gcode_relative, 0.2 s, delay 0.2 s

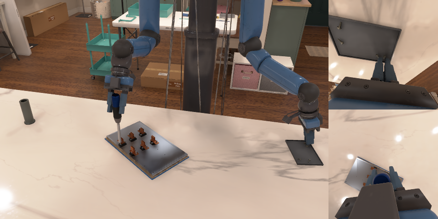R 520 -223 189, 52 1 -85, 0 -100 -1, 35. L 303 512 24, -5 25 -97, -98 -18 0, 8. Camera 1369 166 747, -83 -20 -52, -24 97 0

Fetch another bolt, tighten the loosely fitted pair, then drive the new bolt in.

T1 G91 G1 X0.3 Y0.1 Z-1.6 A0.0 B0.0 C0.0 S0.4
T2 G91 G1 X-0.7 Y-0.2 Z-2.1 A0.0 B0.0 C0.0 S9.2
